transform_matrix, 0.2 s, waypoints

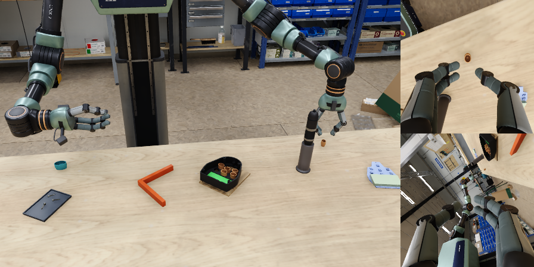R 454 -106 216, 0 100 0, -50 0 -87, 24, tips 0 -21 146, 12 20 146, -12 20 147. L 403 651 72, 0 1 -100, 35 93 1, 28, tips 0 23 146, 12 -22 146, -12 -22 147. Base. Camera 1406 46 720, -84 12 -52, 14 99 0
right matrix: 0.866 -0.500 0.002 0.454 -0.001 0.002 1.000 -0.106 -0.500 -0.866 0.001 0.216; gripper: 0.024; thumb: 0.000 -0.021 0.146; index: 0.012 0.020 0.146; middle: -0.012 0.020 0.147
left matrix: -0.935 0.355 0.000 0.403 0.355 0.935 0.006 0.651 0.003 0.006 -1.000 0.072; gripper: 0.028; thumb: 0.000 0.023 0.146; index: 0.012 -0.022 0.146; middle: -0.012 -0.022 0.147
base: 0.000 0.000 0.000

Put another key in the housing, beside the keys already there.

right matrix: 0.867 -0.499 0.002 0.453 -0.002 0.000 1.000 -0.105 -0.499 -0.867 -0.001 0.216; thumb: 0.000 -0.022 0.146; index: 0.012 0.020 0.147
left matrix: -0.935 0.355 0.001 0.402 0.355 0.935 0.006 0.652 0.001 0.006 -1.000 0.072; index: 0.012 -0.021 0.146
